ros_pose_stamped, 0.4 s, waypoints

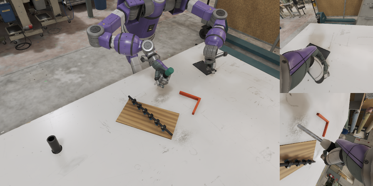R 584 -311 927, 65 -58 -50, 48 82 -32, 0, tips 35 64 103, 20 37 68, 5 36 67, -10 34 61. L 538 172 789, 38 7 -92, 73 -64 25, 0, tips 17 -40 106, 19 -53 108, 6 -45 63, -10 -43 56. Base. Camera 1149 -800 1596, -61 39 -69, 53 85 1
right_pose: {position: {x: 0.5836, y: -0.3108, z: 0.9272}, orientation: {x: 0.152, y: 0.852, z: -0.262, w: 0.427}}
right_gripper: {position: 0.0000}
right_thumb: {thumb_x: 0.0352, thumb_y: 0.0638, thumb_z: 0.1027}
right_index: {index_x: 0.0195, index_y: 0.0374, index_z: 0.0680}
right_middle: {middle_x: 0.0054, middle_y: 0.0364, middle_z: 0.0674}
right_ring: {ring_x: -0.0095, ring_y: 0.0342, ring_z: 0.0608}
left_pose: {position: {x: 0.5384, y: 0.1722, z: 0.7887}, orientation: {x: 0.886, y: 0.421, z: 0.188, w: 0.051}}
left_gripper: {position: 0.0000}
left_thumb: {thumb_x: 0.0174, thumb_y: -0.0405, thumb_z: 0.1061}
left_index: {index_x: 0.0189, index_y: -0.0529, index_z: 0.1081}
left_middle: {middle_x: 0.0064, middle_y: -0.0451, middle_z: 0.0631}
left_ring: {ring_x: -0.0102, ring_y: -0.0430, ring_z: 0.0556}
base: {forward: 0.0000, left: 0.0000, turn_left: 0.000}

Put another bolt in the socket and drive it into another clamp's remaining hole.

right_pose: {position: {x: 0.5883, y: -0.2529, z: 0.9080}, orientation: {x: 0.101, y: 0.908, z: -0.141, w: 0.380}}
right_thumb: {thumb_x: 0.0342, thumb_y: 0.0645, thumb_z: 0.1020}
right_index: {index_x: 0.0201, index_y: 0.0464, index_z: 0.0570}
right_middle: {middle_x: 0.0063, middle_y: 0.0444, middle_z: 0.0604}
right_ring: {ring_x: -0.0096, ring_y: 0.0433, ring_z: 0.0531}
left_pose: {position: {x: 0.5202, y: 0.1286, z: 0.7883}, orientation: {x: 0.913, y: 0.322, z: 0.242, w: 0.071}}
left_thumb: {thumb_x: 0.0187, thumb_y: -0.0453, thumb_z: 0.1038}
left_index: {index_x: 0.0202, index_y: -0.0479, index_z: 0.1057}
left_middle: {middle_x: 0.0064, middle_y: -0.0454, middle_z: 0.0634}
left_ring: {ring_x: -0.0102, ring_y: -0.0431, ring_z: 0.0564}
base: {forward: 0.0001, left: 0.0002, turn_left: 0.000}
